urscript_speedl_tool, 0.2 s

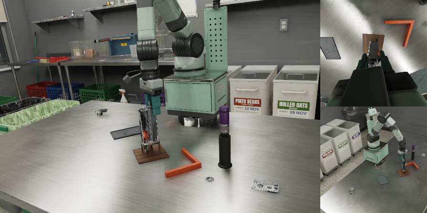R -52 301 936, -1 100 0, 52 0 -85, 37. Camera 480, -3 29 96, 100 9 0

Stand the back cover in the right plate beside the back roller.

speedl(in_tool([0.000, -0.003, 0.000, -0.01, -0.02, 0.00]), a=5)
rq_move(170)
